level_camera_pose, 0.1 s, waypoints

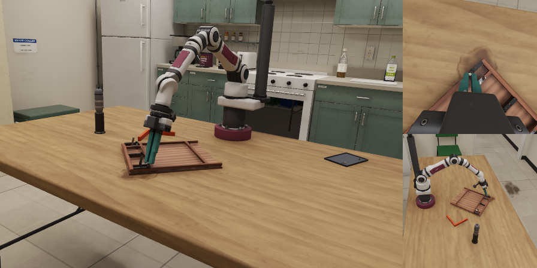R -146 362 992, -17 94 -29, -87 0 50, 6. Camera 406, 1 26 96, 100 -5 0
R464591498483594471413500550006

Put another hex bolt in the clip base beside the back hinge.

R464591498483594471413500550000
